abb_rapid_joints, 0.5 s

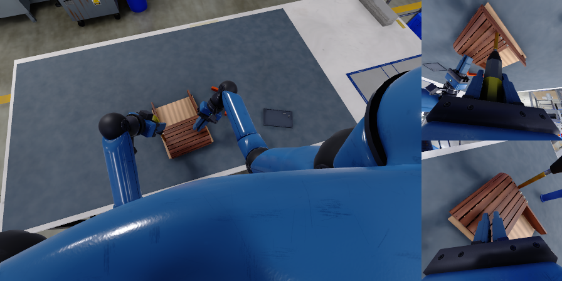R joints -1 12 77 41 -99 24, 467 -65 86, -18 65 -74, 40 74 54, 11. L joints -9 -5 125 19 -94 -31, 460 85 220, 37 -38 -85, 71 70 0, 38. Torso joints 740. Base. Camera 85 -16 880, 35 -10 -93, -28 -96 0
T_ROB_R: MoveAbsJ [-0.7,11.5,77.3,41.2,-98.6,23.7], vmax, fine, tool0;
T_ROB_R: g_MoveTo 10.6;
T_ROB_L: MoveAbsJ [-9.0,-4.5,125.1,18.5,-93.8,-30.6], vmax, fine, tool0;
T_ROB_L: g_MoveTo 37.8;
Set_torso [739.7];
Set_base [0.0,0.0,0.0];

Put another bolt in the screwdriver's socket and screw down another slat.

T_ROB_R: MoveAbsJ [-0.7,11.4,77.4,41.2,-98.6,23.7], vmax, fine, tool0;
T_ROB_L: MoveAbsJ [-8.9,-4.4,125.2,18.6,-94.0,-30.6], vmax, fine, tool0;
T_ROB_L: g_MoveTo 28.0;
Set_base [0.0,0.1,0.0];
